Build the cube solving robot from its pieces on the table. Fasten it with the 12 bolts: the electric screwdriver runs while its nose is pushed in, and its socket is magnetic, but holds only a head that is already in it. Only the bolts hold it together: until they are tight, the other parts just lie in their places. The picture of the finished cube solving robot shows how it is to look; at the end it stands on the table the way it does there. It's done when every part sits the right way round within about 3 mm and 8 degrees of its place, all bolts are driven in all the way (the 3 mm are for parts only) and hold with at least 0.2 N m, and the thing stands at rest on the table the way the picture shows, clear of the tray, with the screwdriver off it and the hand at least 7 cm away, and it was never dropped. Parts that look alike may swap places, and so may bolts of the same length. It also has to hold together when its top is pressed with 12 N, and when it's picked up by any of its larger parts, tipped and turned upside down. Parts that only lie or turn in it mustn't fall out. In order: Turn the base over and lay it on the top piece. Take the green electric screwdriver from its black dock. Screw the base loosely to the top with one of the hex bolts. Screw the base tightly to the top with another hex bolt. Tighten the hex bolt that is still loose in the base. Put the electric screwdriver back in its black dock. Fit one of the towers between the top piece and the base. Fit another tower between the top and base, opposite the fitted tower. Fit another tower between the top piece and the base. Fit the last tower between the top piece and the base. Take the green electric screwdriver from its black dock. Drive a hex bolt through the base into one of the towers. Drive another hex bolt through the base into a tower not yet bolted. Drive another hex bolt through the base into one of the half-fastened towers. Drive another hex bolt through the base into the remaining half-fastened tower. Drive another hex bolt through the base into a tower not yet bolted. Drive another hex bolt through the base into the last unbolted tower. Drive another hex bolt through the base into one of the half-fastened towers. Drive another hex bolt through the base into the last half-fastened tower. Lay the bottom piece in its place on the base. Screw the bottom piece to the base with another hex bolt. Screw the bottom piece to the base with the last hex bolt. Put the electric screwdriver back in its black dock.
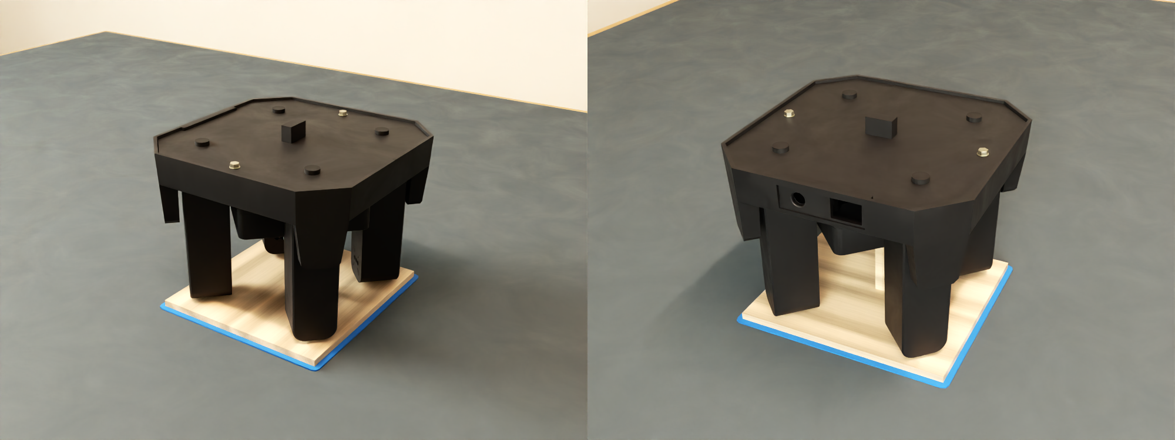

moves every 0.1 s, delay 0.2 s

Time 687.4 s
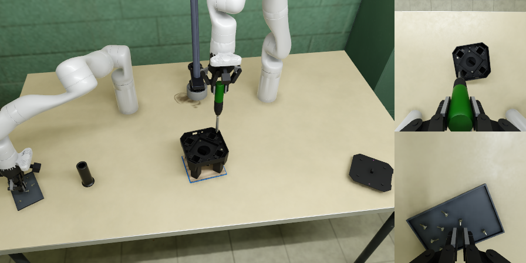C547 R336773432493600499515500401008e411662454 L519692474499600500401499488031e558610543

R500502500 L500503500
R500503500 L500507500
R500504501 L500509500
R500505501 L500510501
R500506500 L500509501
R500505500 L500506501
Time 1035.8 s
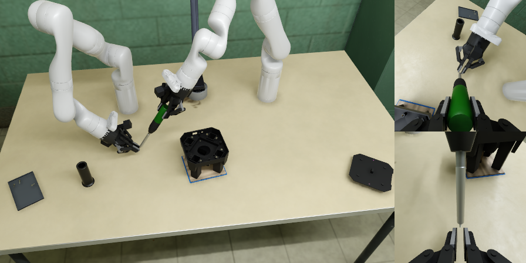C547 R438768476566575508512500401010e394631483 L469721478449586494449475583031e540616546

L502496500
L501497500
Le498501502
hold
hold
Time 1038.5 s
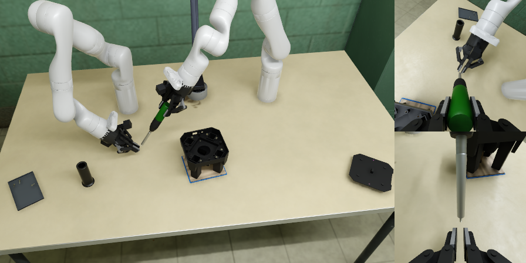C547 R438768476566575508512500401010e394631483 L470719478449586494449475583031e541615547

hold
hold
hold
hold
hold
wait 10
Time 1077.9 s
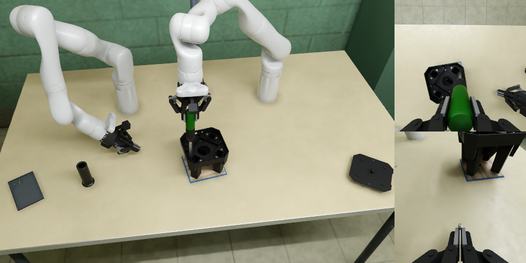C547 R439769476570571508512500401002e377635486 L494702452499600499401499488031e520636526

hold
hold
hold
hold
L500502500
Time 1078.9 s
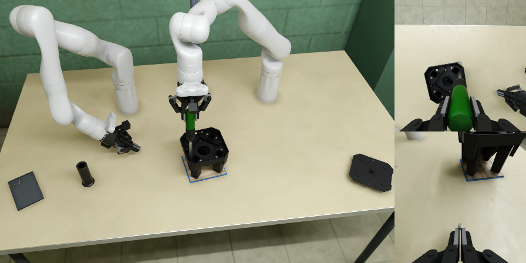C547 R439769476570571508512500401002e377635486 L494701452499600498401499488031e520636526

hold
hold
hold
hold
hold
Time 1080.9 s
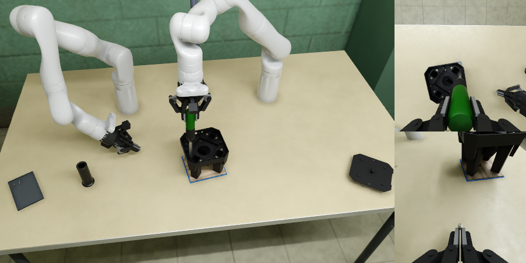C547 R439769476570571508512500401002e377635486 L494702452499600498401498488031e521636526

L500505500
L500505499
hold
hold
L500505500
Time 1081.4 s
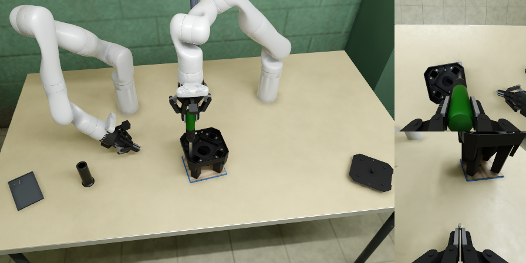C547 R439769476570571508512500401002e377635486 L494702452499600498401498488031e520635526

hold
hold
hold
hold
hold
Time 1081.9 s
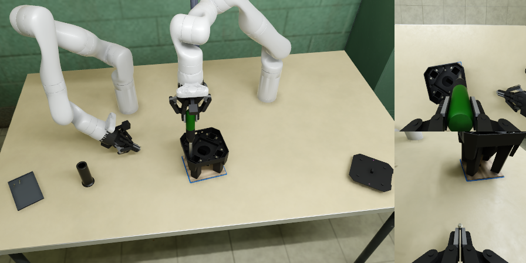C547 R439769476570571508512500401002e377635486 L494702452498600498401498488031e520636526

hold
L500505500
hold
hold
hold
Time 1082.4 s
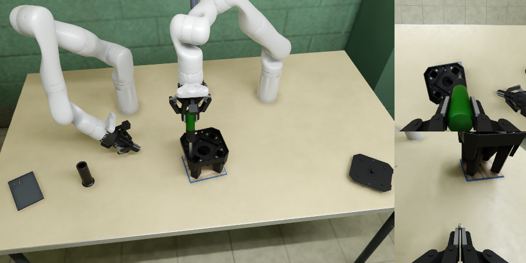C547 R439769476570571508512500401002e377635486 L494703452498600498401498488031e520636526

hold
hold
hold
hold
L500503500
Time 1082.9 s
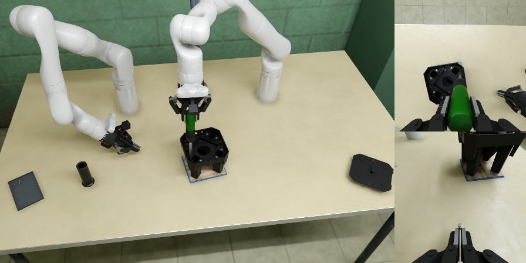C547 R439769476570571508512500401002e377635486 L494703452499600498401498488031e520636526

L500501500
L500499500
L500499500
hold
hold
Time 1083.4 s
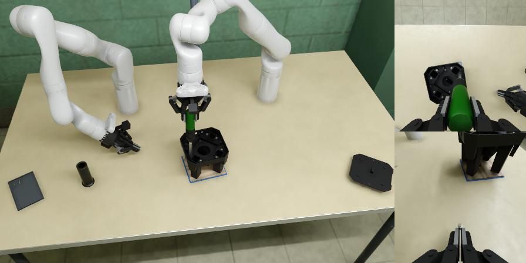C547 R439769476570571508512500401002e377635486 L494702452499600498401499488031e520635526

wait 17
L500500500500498500500
L500500500500495500500
L500499500500496500500
L500499500500498500500
hold
L500498500
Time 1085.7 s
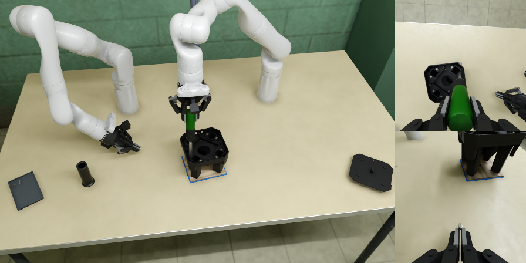C547 R439769476570571508512500401002e377635486 L494702452499600498401498483031e520636526

L500497500
L500496500
L500495500
L500494500
hold
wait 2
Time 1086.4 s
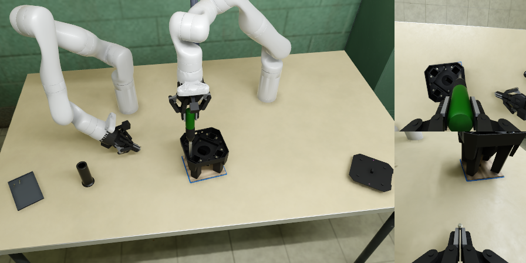C547 R439769476570571508512500401002e377635486 L494701452499600498402498483031e521635526

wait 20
L500498500
L500496500
L500491500500501500500
L500486501
L497480504499502501500
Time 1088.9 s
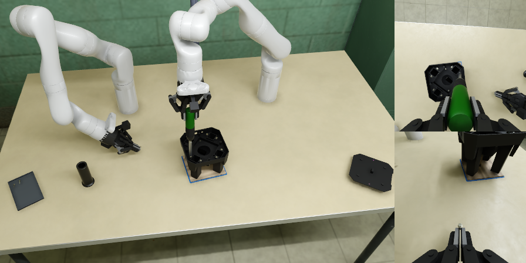C547 R439769476570571508512500401002e377635486 L494700452499600498401499483031e521635526

L495477508499503503500
L489478515499503507500
L484484522499502510500e507482527
L480495527499502511500
L480507528498501512500
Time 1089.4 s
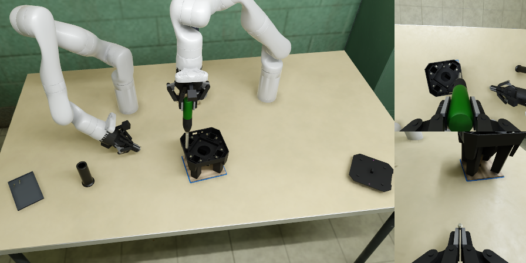C547 R439769476570571508512500401002e377635486 L492690455494600497401493487031e524631528

L481514527499500513500
L482519527499500513500
L484524526499500513500e514485531
L485530524499500513500
L485534520499500513500
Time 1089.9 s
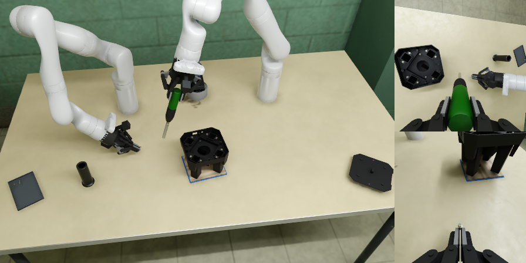C547 R439769476570571508512500401002e377635486 L481695469471596495405471489031e530621548

L487533515499500511500e508495509
L489528511499500509500
L493517505499499506500
L497509502
hold
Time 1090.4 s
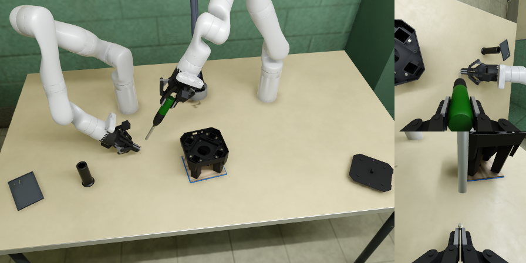C547 R439769476570571508512500401002e377635486 L473712479452587492413451490031e535617556

L500501500
L500500499
hold
hold
hold
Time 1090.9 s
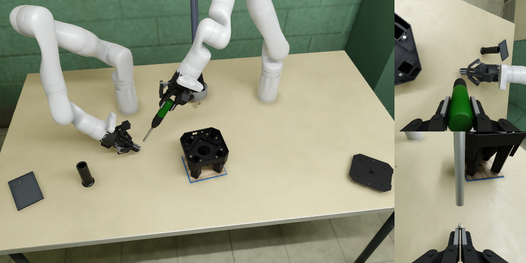C547 R439769476570571508512500401002e377635486 L472715479450586492414449489031e534617555

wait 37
L500502500
L499505500
L498508500
L496508500
L496508500
L496507500
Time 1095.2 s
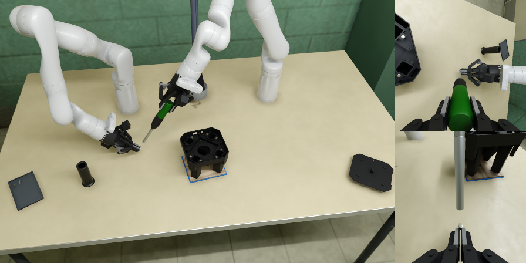C547 R439769476570571508512500401002e377635486 L472717479450586492414449489031e534617555

L496506500
L497505500
L498504500
L498502499
L498502499
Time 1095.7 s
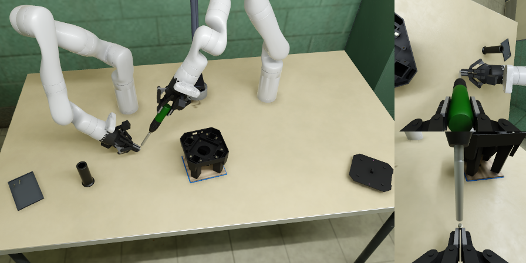C547 R439769476570571508512500401002e377635486 L470721479450586492414449489031e531619554

L499501499
R500499500 L500500500
L499500500e497502502
hold
L499500500
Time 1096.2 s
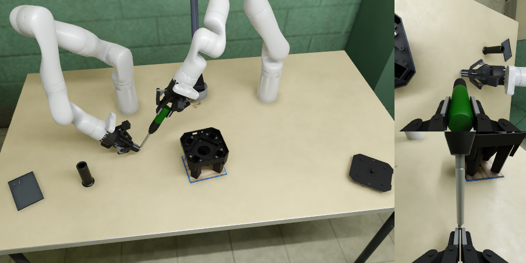C547 R439769476570571508512500401002e377635486 L469722479450586492414449489031e530620553

hold
R500500500 L500501500
L500501500
L499501500
hold
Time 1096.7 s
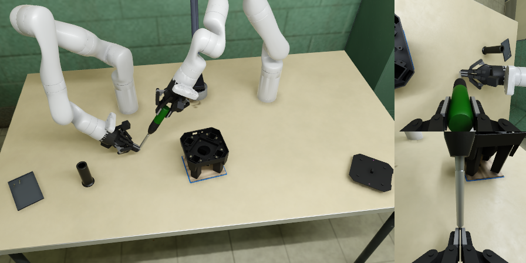C547 R439769476570571508512500401002e378635487 L468723479450586492415449489031e529620553

hold
hold
hold
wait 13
R500499500500500502500
R500498500499500506500
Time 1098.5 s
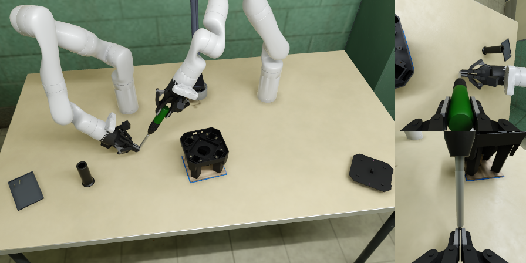C547 R439769476570571508512500401002e378635486 L468723479450586492415449489031e529620553

R500497500499500510500 L499500500
R500497500499500512500
R499497500499500513500
R499497501499500515500 L499501500
R500497500499500512500 L499501499498503500500
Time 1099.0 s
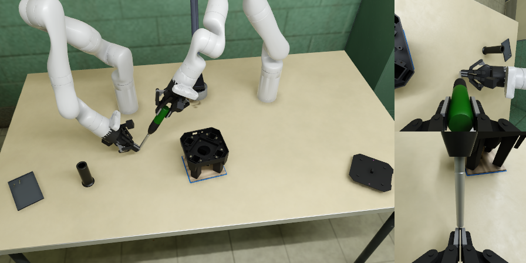C547 R438768476560580507511500401002e387628490 L468723479450586492414449489031e529620553

L499501499495508500500
L499501500491514499500e507497495
L500501500489519499500e513494492
R500499500 L500500499487522499500e516493489
R500499500500500500500 L500500500486524499500e517493488
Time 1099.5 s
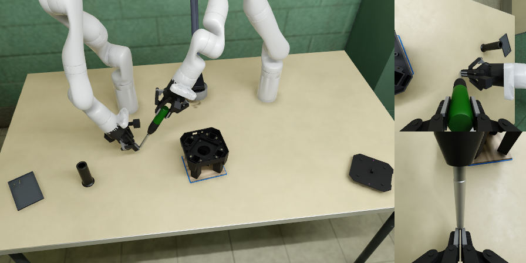C547 R438767476546589506511501401002e400621494 L468723479450586492413450503031e530620552

L500500501486524499500
R500499500 L500500500486524499500
L500500499486524499500
L499500500486524499500
L499500500487522499500
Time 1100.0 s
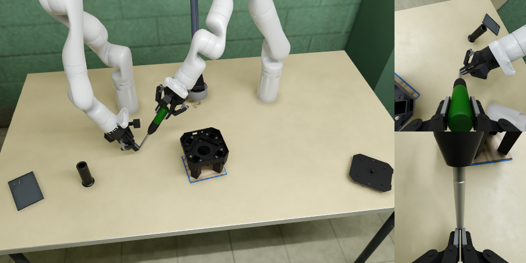C547 R438767476546589506511500401002e400621494 L468723479449586492424460551031e537617548

L500500500489518499500
L500500499493513499500
hold
R499501500 L499498500499501501500
hold
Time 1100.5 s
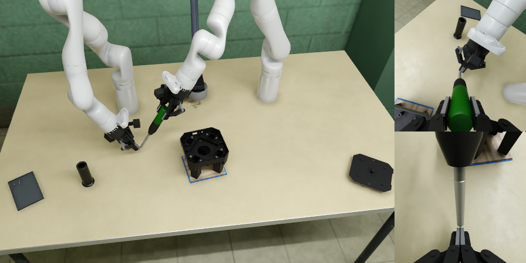C547 R438767476546589506512501401000e400621494 L468724479449586493448476582031e539616545

R500500500 L500500500500500500500
hold
L500500500
hold
hold
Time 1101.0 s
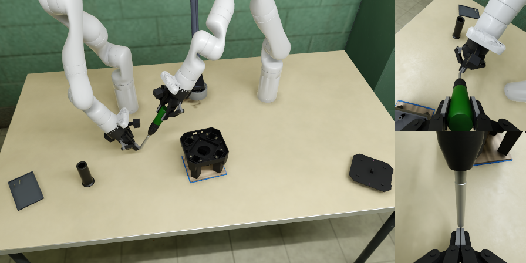C547 R438767476546589506511501401000e400621494 L468724479449586493449476583031e539617545

hold
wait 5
R500500500500500500509
L500498500
L500498500500500501500
L500497500
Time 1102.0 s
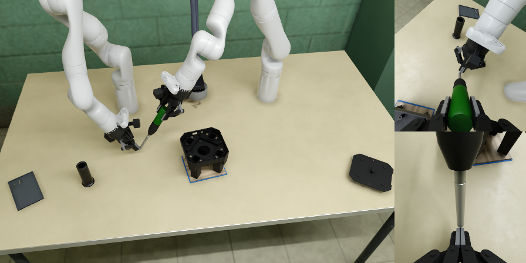C547 R438767476546589506511501401000e400621494 L468724479449586493449476583031e539616545

hold
L500498499
hold
hold
L501499500
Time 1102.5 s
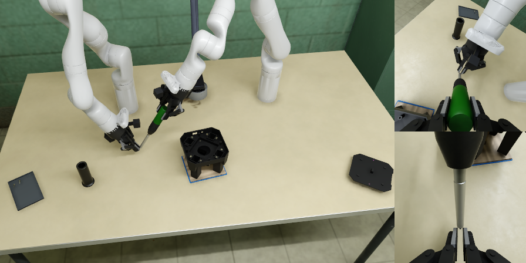C547 R438767476546589506511501401008e400621494 L468723479449586493449476583031e540616545

hold
hold
hold
hold
hold
hold
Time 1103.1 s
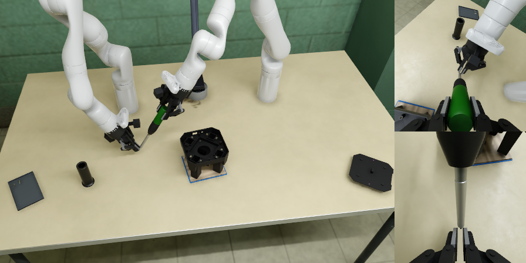C547 R438767476546589506511501401008e400621494 L468723478449586493449476583031e540616545

hold
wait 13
R500499500500500500505
hold
R500500500
hold
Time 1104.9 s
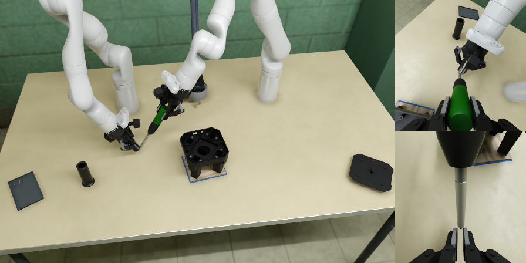C547 R438767476546589506511501401008e400621494 L468723478449586493449476583031e540616545

hold
R500500500500500500497
hold
hold
hold
